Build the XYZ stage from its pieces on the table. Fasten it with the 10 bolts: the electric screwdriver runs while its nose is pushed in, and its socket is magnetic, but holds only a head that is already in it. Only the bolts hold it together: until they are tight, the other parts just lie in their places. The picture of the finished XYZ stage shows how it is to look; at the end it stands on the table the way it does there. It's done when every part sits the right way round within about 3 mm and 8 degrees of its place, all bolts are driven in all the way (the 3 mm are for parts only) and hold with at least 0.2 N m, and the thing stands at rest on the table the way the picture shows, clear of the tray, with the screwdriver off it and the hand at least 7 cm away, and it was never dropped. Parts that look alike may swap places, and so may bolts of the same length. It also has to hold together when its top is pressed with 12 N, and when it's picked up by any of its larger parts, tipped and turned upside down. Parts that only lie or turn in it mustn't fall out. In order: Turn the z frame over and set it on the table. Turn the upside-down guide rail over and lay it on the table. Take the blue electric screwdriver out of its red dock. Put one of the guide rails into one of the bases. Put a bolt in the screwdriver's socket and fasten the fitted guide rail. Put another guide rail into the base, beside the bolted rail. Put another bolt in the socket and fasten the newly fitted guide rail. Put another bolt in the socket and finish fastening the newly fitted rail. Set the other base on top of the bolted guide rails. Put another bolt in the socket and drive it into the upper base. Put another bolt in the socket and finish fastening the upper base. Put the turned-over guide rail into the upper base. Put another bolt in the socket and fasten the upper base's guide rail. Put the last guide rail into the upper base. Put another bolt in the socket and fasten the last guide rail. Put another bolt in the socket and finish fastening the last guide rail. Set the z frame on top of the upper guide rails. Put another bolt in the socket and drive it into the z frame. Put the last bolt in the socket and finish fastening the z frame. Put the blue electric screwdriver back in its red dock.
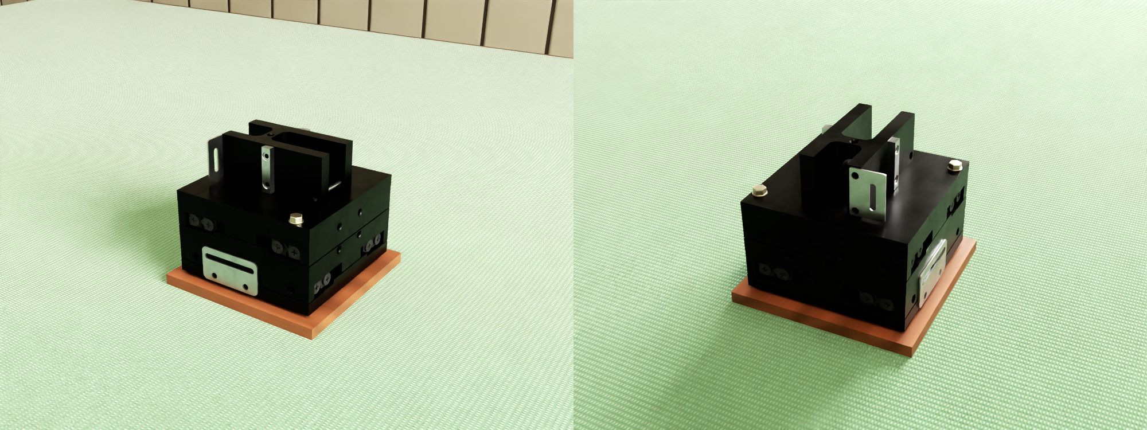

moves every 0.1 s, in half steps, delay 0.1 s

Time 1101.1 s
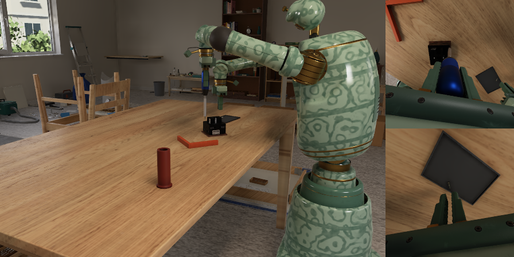C514 R535594721501600500516500401009e605525734 L513552649499600501493499600034e525500577

hold
hold
hold
hold
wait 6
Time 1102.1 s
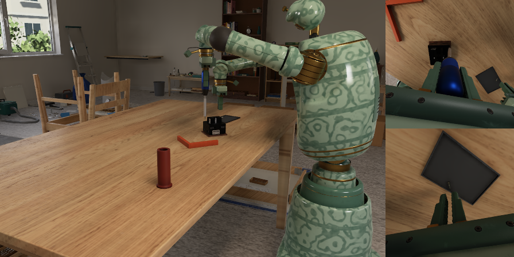C514 R535594721501600500516500401009e605525734 L513552649499600501493499600034e525500577

hold
hold
hold
hold
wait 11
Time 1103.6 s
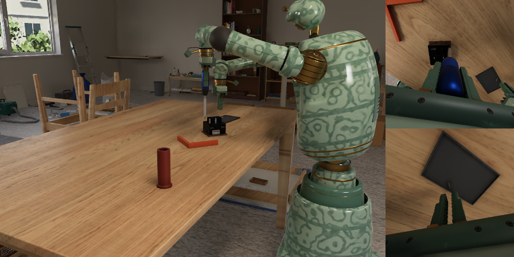C514 R535594721501600500516500401009e605525734 L513552649499600501493499600034e525500577

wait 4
L501500497
hold
L502502495
L502502495
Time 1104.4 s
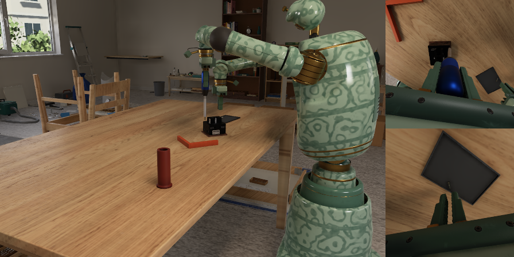C514 R535594721501600500516500401009e605525734 L512553649499600501493499600034e525501577

L503502497
L503502497498500501500
L501504497
L502504499
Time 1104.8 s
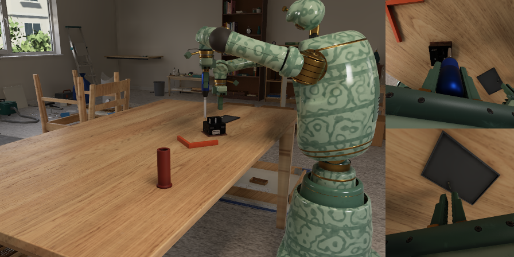C514 R535594721501600500516500401009e605525734 L513554648499600500493500600034e525501577

L502496499
hold
hold
hold
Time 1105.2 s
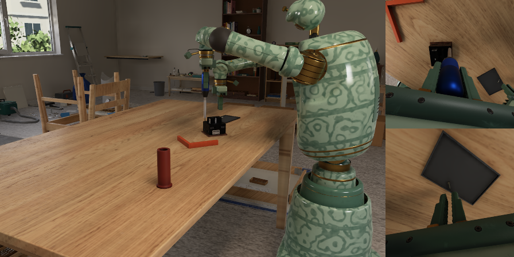C514 R535594721501600500516500401009e605525734 L513554648499600500493500600034e525501577

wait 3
L502498499
hold
L504500499
hold
L503500501
L501500502
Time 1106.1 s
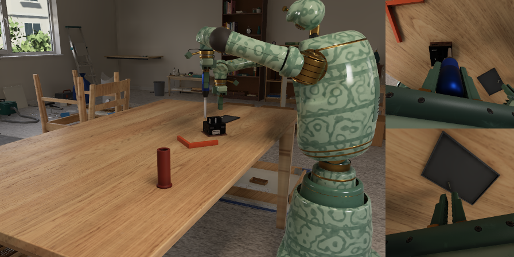C514 R535594721501600500516500401009e605525734 L513554648498600500493500600034e525501577

L499498503
L498498501502500499500
L497498499
hold
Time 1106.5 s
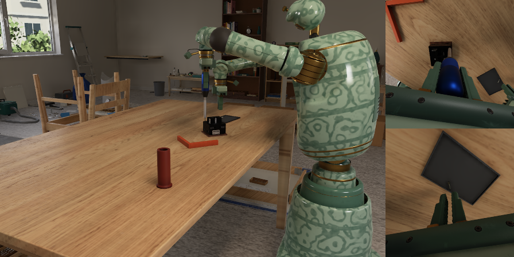C514 R535594721501600500516500401009e605525734 L512554648499600500493500600034e525501577

L499498498
L501498496
hold
L503500497
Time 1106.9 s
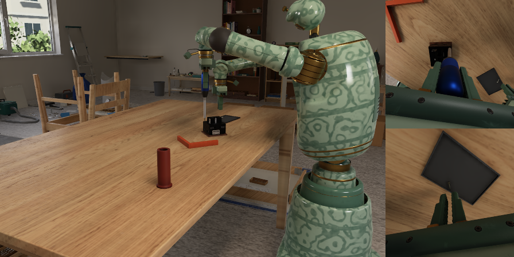C514 R535594721501600500516500401009e605525734 L512554648499600501493499600034e525501576

hold
L504498501
L503498501
hold
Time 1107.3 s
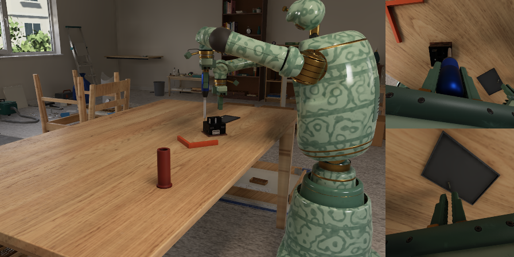C514 R535594721501600500516500401009e605525734 L512554648499600501493499600034e525501576

hold
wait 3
L504498499
L506500500
L504498501
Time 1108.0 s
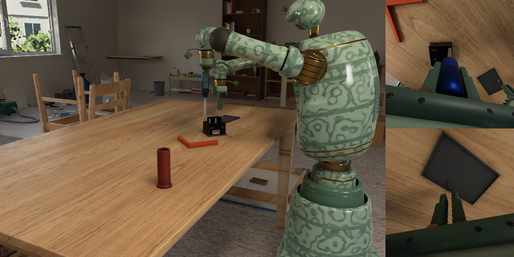C514 R535594721501600500516500401009e605525734 L513554648499600500493499600034e525501576

L503498503
L499500503
hold
L498496501
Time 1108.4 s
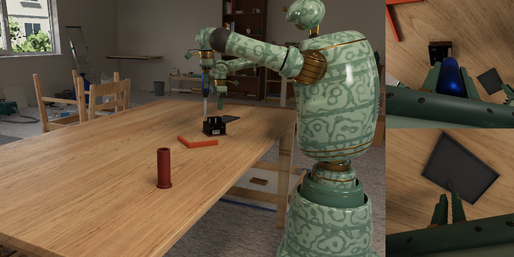C514 R535594721501600500516500401009e605525734 L513555648499600500493500600034e525501577

L498496501
L497498499
hold
L499500496
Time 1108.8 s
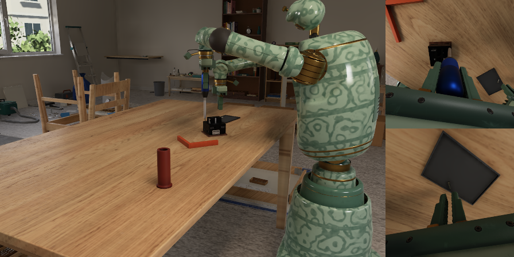C514 R535594721501600500516500401009e605525734 L512555648499600500493500600034e525502577

L499500496
L499500496
L501500496
hold
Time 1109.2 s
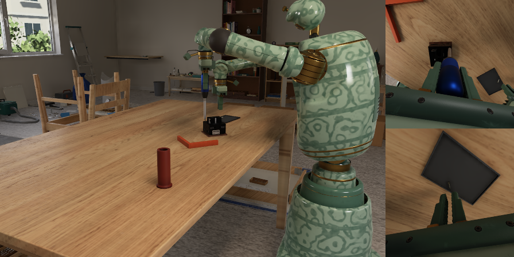C514 R535594721501600500516500401009e605525734 L512555648500600501493499600034e525502576

L503498497
L503498497
L504498499
L504500499
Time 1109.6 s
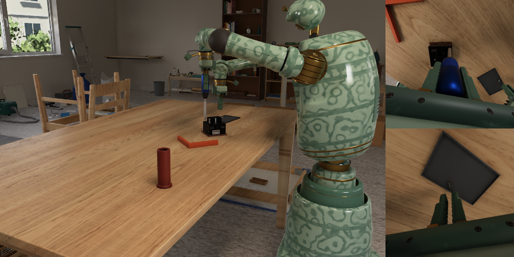C514 R535594721501600500516500401009e605525734 L513556648499600501493499600034e524502576

hold
L500498500
L499498503
hold
